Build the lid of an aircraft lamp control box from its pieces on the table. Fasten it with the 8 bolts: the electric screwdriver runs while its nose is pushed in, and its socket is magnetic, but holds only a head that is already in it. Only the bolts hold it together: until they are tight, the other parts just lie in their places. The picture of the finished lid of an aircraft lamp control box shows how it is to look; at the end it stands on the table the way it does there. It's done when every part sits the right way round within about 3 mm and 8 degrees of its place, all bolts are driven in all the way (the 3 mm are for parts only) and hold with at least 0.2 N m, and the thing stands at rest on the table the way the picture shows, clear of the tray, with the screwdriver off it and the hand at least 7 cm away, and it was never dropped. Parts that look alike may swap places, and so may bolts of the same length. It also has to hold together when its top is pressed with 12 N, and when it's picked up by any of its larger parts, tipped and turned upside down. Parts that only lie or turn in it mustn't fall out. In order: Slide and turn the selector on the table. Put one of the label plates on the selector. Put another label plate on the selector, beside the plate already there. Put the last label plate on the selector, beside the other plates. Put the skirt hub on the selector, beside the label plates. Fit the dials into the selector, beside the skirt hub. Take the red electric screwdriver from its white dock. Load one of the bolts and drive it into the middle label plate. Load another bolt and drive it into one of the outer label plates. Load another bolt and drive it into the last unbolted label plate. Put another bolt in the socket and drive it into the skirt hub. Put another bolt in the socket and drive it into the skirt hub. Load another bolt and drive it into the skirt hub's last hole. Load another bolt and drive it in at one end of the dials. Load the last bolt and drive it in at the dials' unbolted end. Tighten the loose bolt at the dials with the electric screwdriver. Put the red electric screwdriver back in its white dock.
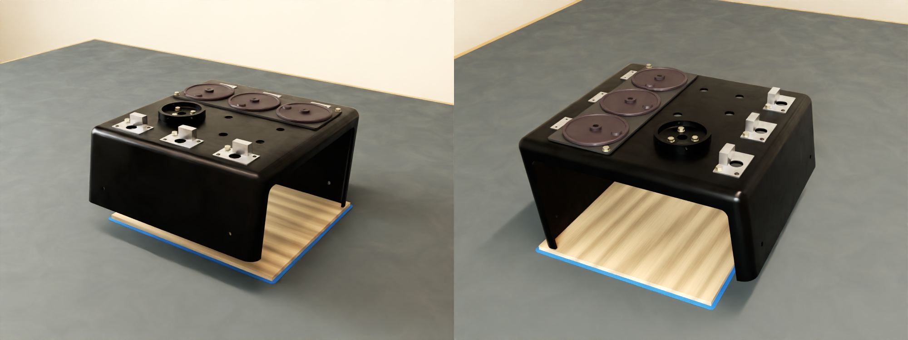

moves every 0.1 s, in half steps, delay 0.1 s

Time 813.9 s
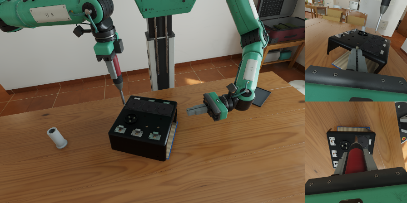C543 R459577377501600500511500599036e371526407 L522613359402508484484500599002e616587450

hold
hold
hold
hold
hold
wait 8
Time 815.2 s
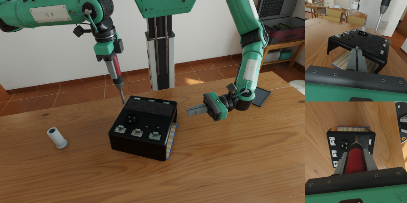C543 R459577377501600500511500599036e371526407 L522613359402508484484500599002e616587450

hold
hold
hold
hold
hold
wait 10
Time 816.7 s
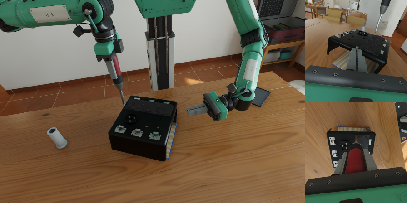C543 R459577377501600500511500599036e371526407 L522613359402508484484500599002e616587450

hold
hold
hold
hold
hold
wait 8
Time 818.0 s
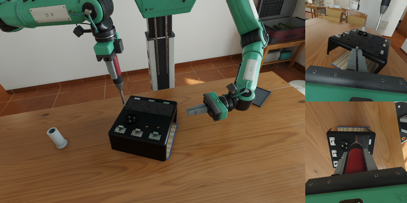C543 R459577377501600500511500599036e371526407 L522613359402508484484500599002e616587450

hold
hold
hold
hold
hold
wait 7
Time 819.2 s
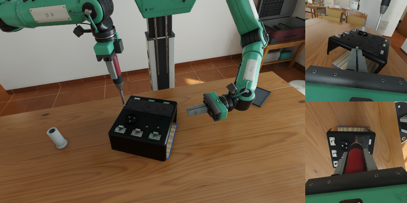C543 R459577377501600500511500599036e371526407 L522613359402508484484500599002e616587450

hold
hold
hold
hold
hold
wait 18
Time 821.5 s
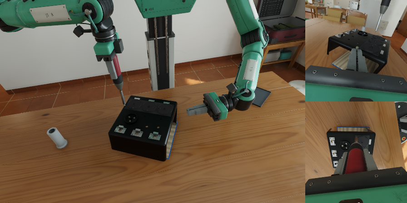C543 R459577377501600500511500599036e371526407 L522613359402508484484500599002e616587450

hold
hold
hold
hold
hold
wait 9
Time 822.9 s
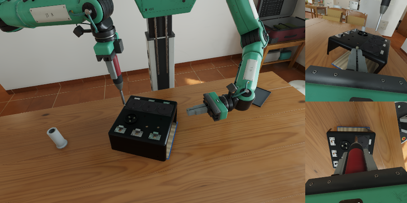C543 R459577377501600500511500599036e371526407 L522613360402508484484500599002e616587450

hold
hold
hold
hold
hold
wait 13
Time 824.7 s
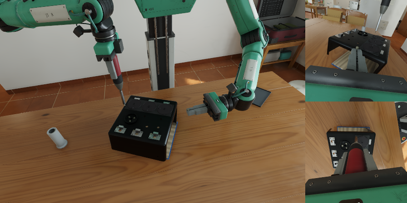C543 R459577377501600500511500599036e371526407 L522613359402508484484500599002e616587450

hold
hold
hold
hold
hold
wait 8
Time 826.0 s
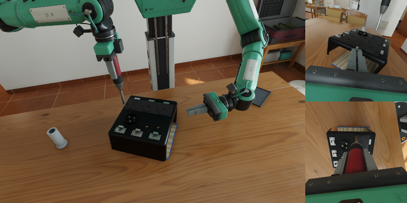C543 R459577377501600500511500599036e371526407 L522613359402508484484500599002e616587450

hold
hold
hold
hold
hold
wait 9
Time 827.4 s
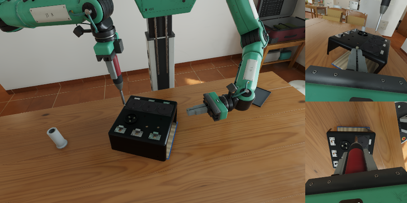C543 R459577377501600500511500599036e371526407 L522613359402508484484500599002e616587450

hold
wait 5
R500498502
R500500502
R500504502
R502506502
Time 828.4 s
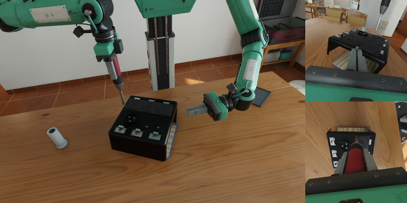C543 R459577377501600500511500599036e371526407 L522613360402508484484500599002e616587450

R502506502
R504506502
R502504502
R502502502
R500500502
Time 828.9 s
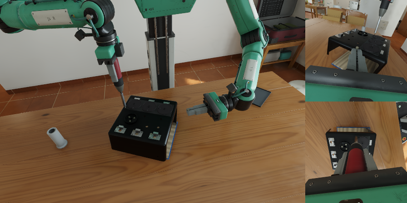C543 R459580376501600500510500599036e371527407 L522613359402508484484500599002e616587450

R500500502
R500500502
R500502502
R500502504
R500502504
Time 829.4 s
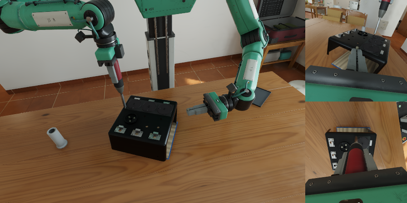C543 R459581376501600500511500599036e371527408 L522613360402508484484500599002e616587450

hold
R500500502
hold
hold
hold
hold
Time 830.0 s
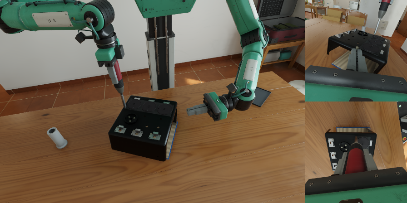C543 R459581376502600500511500599036e371527408 L522613360402508484484500599002e616587450

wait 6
R500502502
R500504502
R500506502
R500506502
R500506502e502498494
hold
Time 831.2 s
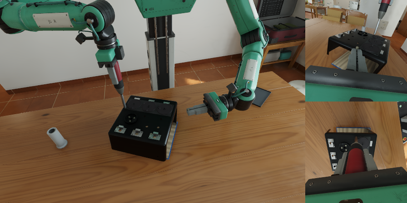C543 R459582377501600500511500599036e371528408 L522613360402508484484500599002e616587450

R502504502
R502504502
hold
R500504502
hold
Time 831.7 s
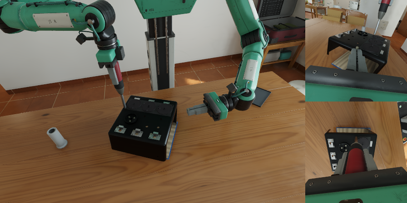C543 R459582376501600500511500599036e371527407 L522613360402508484484500599002e616588450

R500504502
hold
R500506504
R500504504
R500498502
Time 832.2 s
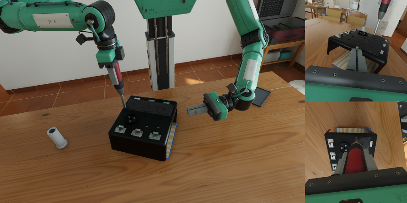C543 R459583377501600500511500599036e371527408 L522613360402508484484500599002e616588450

R500494502
R502496502
R502496504
hold
hold
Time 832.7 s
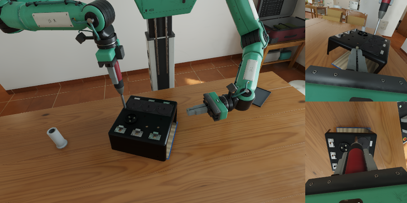C543 R459582377501600499510500599036e371527408 L522613359402508484484500599002e616588450

hold
hold
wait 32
R500496502
R502490502
R504480502
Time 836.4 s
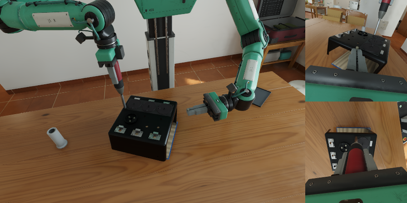C543 R459582377501600500511500599036e371527408 L522613359402508484484500599002e616588450

R510462500
R524454494
R556462487
R584476481
R600484479
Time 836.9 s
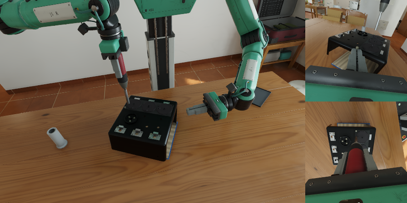C543 R467574374501600500511500599036e375526402 L522613360402508484484500599002e617588450

R604484477
R602484479e595508431
R602486481
R600488481
R598490479
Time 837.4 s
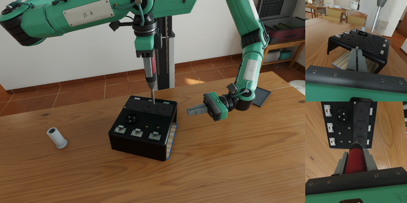C543 R493572368501600500511500599036e399530383 L522613360402508484484500599002e617588450

R596488475
R594490477
R588488479
R574490483
R552492486
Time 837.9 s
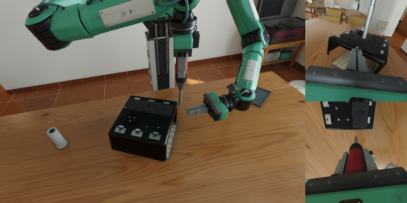C543 R517570362501600500511500599036e424531373 L522613359402508484484500599002e617588450

R530494494
R512494498
Re504494498
hold
hold
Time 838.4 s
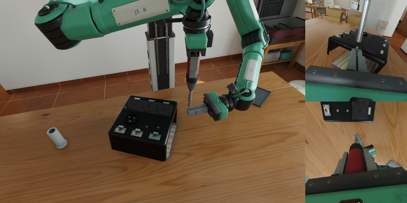C543 R524569360501600500511500599036e432530371 L522613360402508484484500599002e617588450

hold
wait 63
R498498504
R498500504
R498502502
R498508502
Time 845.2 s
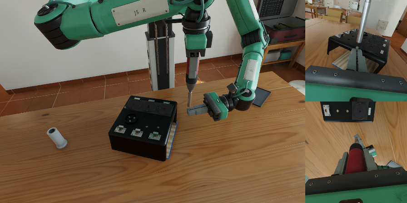C543 R523570360501600500511500599036e432530371 L522613360402508484484500599002e616588450

R496512504
R498510504
R498506502
R500504502
R500504502
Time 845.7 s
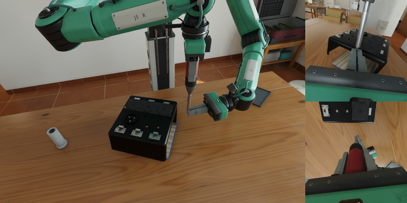C543 R523573360501600500511500599036e431531372 L522613360402508484484500599002e616588450

R500504502
R500506502
R498508502
R498508502 L498492502
R498508502
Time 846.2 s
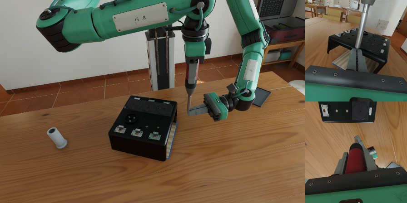C543 R523575360501600500511500599036e431532372 L523614360402508484484500599001e617588450

hold
hold
hold
hold
hold
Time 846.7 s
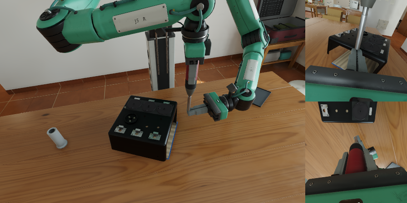C543 R523575360501600500510500599036e431532372 L522614360402508484484500599002e617588450

R498498502
R498494502
hold
hold
hold
hold
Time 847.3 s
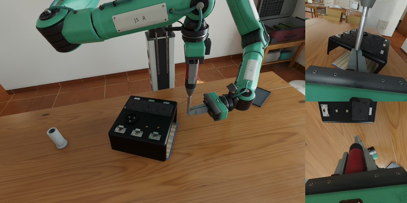C543 R523575360501600500511500599036e431532372 L522613359402508484484500599001e617588450

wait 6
R500498502
hold
R500496502 L500498502500500500514
L500498502500500500507
hold
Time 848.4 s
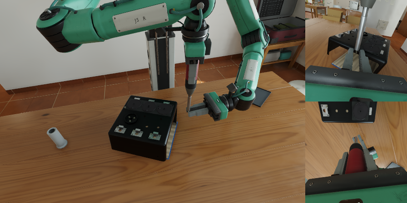C543 R523575360501600500511500599036e431532372 L522613359402508484484500599014e617588450

R498490502
R498484504 L498498504500500500497
R500480504
R500480504 L500500502500500500506
R500486502
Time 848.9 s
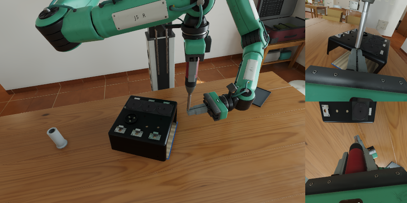C543 R523573360501600500511500599036e431532372 L522613360402508484484500599003e617588450

hold
hold
hold
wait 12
R498494504 L498498502500500500495
R498490504
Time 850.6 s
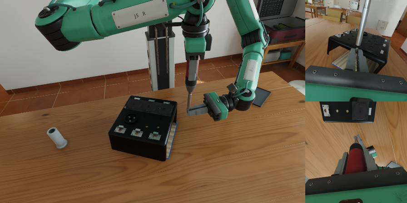C543 R523572360501600500511500599036e431531372 L522613359402508484484500599005e616588450

R500486502
R502488500
R504492500
R502494500
R500494502
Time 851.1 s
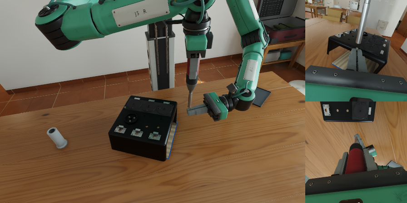C543 R524570360501600500511500599036e432530371 L522614359402508484484500599002e616588450

hold
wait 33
R498498502
R498502504
R496506504
R494510504
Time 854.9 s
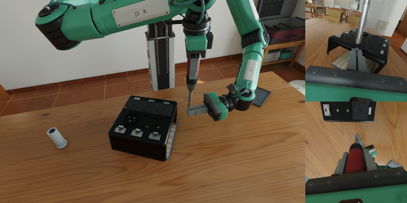C543 R524571360501600500511500599036e432530371 L522613359402508484484500599002e616588450

R496510502
R498508502
R500504502
R498502502
R498502502
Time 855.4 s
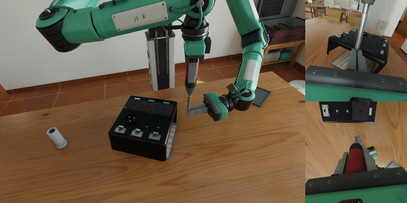C543 R523574360501600500511500599036e431532372 L522613359402508484484500599002e616588450

R498504502
R498506502
R498506504 L500494502
hold
R498504504
